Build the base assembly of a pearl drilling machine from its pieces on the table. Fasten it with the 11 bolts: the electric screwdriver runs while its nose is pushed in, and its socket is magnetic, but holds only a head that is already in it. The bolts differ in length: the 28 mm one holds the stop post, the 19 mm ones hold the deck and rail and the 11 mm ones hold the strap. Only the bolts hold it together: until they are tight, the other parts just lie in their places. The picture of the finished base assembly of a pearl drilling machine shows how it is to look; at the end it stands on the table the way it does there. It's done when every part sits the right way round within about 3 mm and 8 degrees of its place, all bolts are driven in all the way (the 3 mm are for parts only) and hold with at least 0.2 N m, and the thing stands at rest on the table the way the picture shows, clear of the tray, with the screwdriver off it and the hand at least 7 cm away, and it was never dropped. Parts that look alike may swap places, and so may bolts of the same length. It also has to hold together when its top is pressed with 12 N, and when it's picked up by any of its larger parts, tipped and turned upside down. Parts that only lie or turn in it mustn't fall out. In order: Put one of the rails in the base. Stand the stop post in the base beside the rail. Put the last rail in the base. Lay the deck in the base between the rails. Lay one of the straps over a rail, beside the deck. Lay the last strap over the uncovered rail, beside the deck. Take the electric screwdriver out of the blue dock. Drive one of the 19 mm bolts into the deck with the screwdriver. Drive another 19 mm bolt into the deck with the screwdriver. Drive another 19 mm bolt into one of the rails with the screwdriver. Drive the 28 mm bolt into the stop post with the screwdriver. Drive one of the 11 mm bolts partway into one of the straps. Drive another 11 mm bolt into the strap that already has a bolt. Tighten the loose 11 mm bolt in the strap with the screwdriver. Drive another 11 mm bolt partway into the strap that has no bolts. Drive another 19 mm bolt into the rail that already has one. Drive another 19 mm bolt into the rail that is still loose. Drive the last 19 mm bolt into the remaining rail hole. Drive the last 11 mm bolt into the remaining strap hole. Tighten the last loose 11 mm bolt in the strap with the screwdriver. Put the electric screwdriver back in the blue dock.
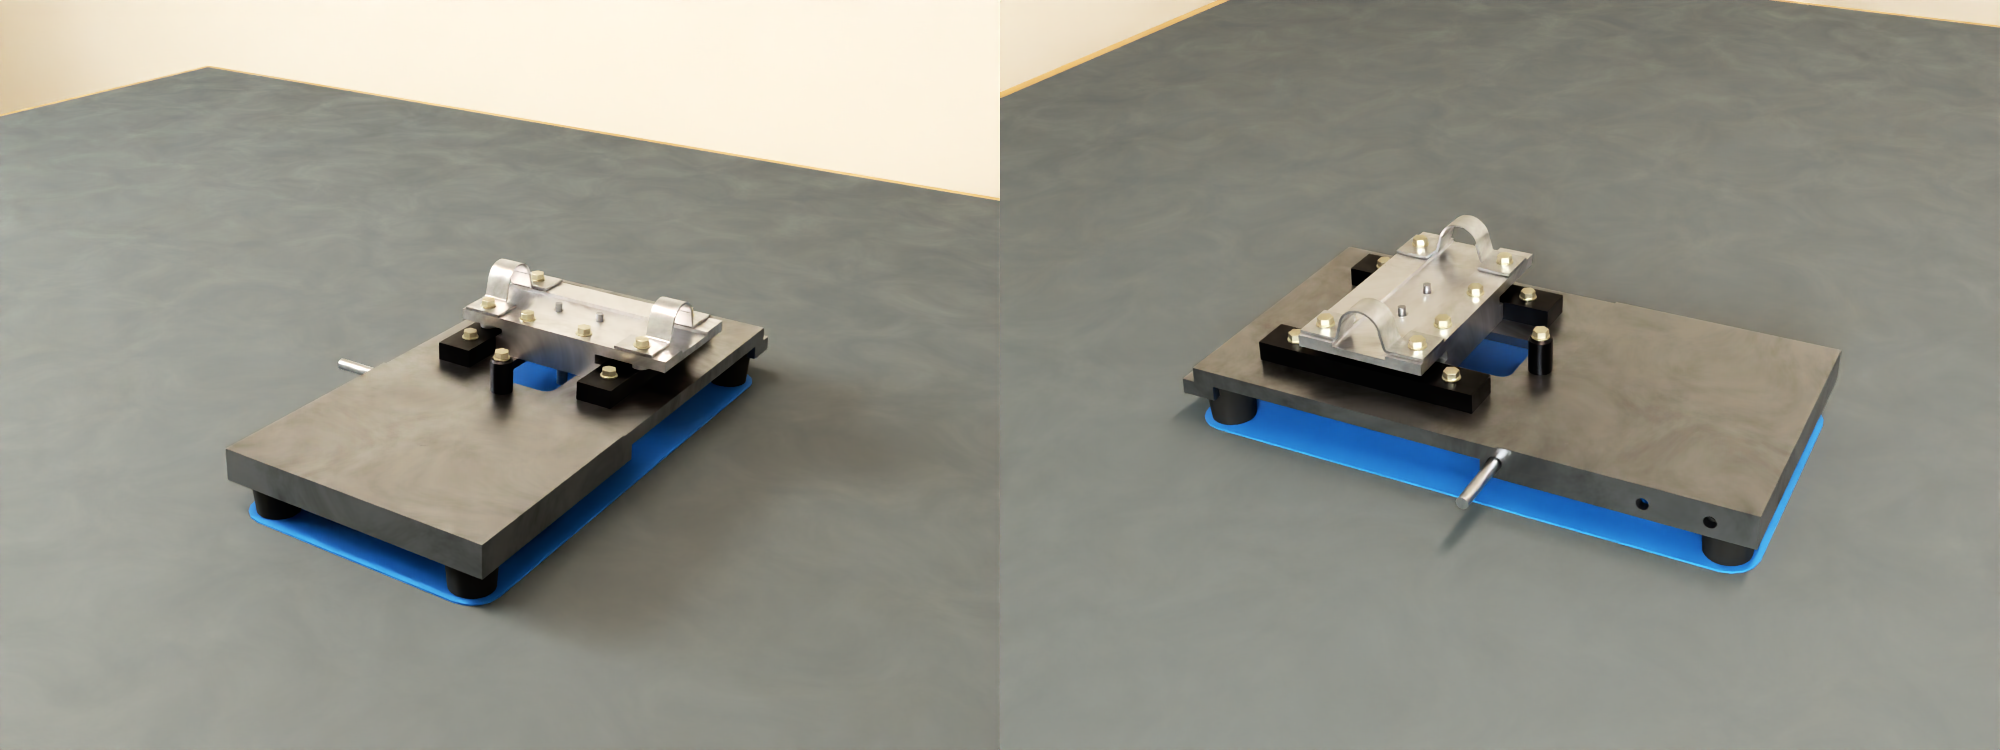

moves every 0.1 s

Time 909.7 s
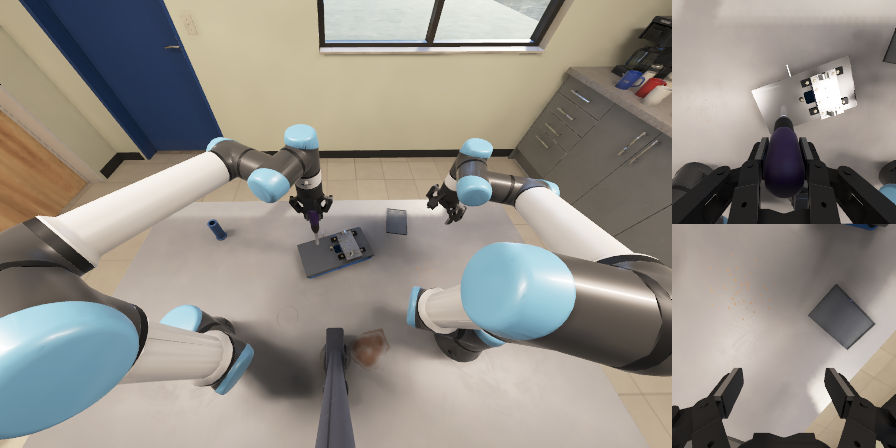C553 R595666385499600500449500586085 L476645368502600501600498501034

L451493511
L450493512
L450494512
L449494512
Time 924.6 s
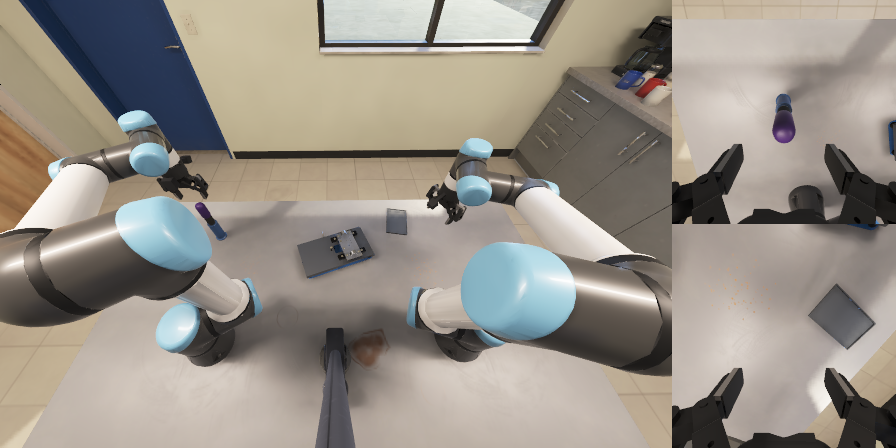C553 R595666385499600500449500586085 L366650394501600500600499501086

hold
hold
hold
hold
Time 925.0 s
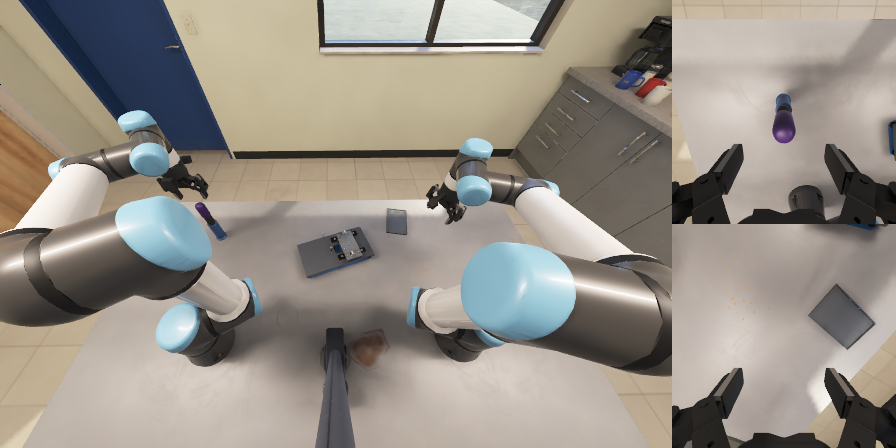C553 R595666385499600500449500586085 L366650394501600500600499501086

hold
hold
hold
hold
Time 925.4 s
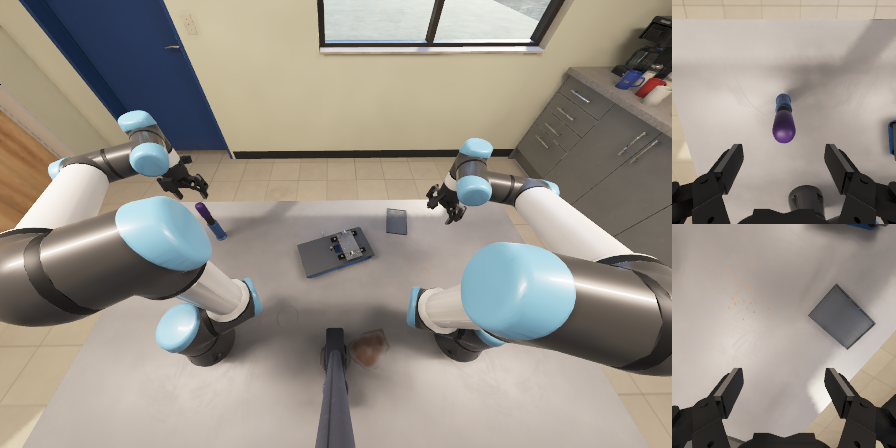C553 R595666385499600500449500586085 L366650394501600500600499501086

done
